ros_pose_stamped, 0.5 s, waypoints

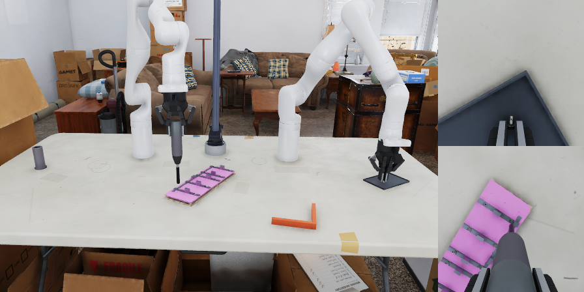R 434 -108 241, -1 0 -100, 11 -99 -1, 38. L 316 655 38, 0 0 -100, 2 -100 0, 6. Camera 1581 92 585, -94 -4 -33, -5 100 0
right_pose: {position: {x: 0.4342, y: -0.1075, z: 0.2414}, orientation: {x: -0.999, y: -0.053, z: 0.005, w: 0.003}}
right_gripper: {position: 0.0378}
left_pose: {position: {x: 0.3163, y: 0.6551, z: 0.0377}, orientation: {x: 1.000, y: 0.008, z: 0.001, w: 0.001}}
left_gripper: {position: 0.0063}

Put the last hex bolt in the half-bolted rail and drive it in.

right_pose: {position: {x: 0.4341, y: -0.1074, z: 0.2428}, orientation: {x: -0.998, y: -0.060, z: 0.004, w: 0.002}}
right_gripper: {position: 0.0284}
left_pose: {position: {x: 0.3099, y: 0.6518, z: 0.0280}, orientation: {x: 1.000, y: 0.006, z: 0.002, w: -0.001}}
left_gripper: {position: 0.0066}
